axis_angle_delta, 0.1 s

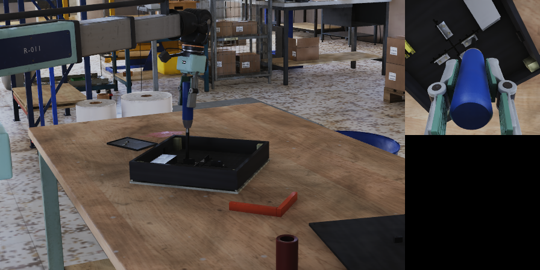R 702 370 201, -17 -6 -98, -25 97 -2, 31. Base. Camera 16 -1396 583, 37 90 -25, 92 -39 -2

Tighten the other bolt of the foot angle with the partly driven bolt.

position: 0.0 0.0 0.0; gripper: 2.2
